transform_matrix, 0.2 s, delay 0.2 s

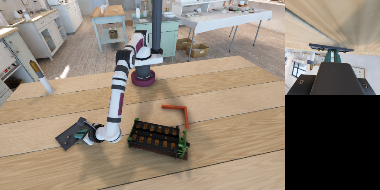R 384 -376 18, -44 -74 -50, 86 -51 0, 8. Camera 762 -117 539, -74 10 -66, 17 98 -4
matrix: 0.258 0.859 -0.442 0.384 0.430 -0.512 -0.743 -0.376 -0.865 0.002 -0.502 0.018; gripper: 0.008

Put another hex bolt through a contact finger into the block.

matrix: 0.281 0.859 -0.427 0.385 0.446 -0.511 -0.735 -0.375 -0.850 0.015 -0.527 0.040; gripper: 0.000
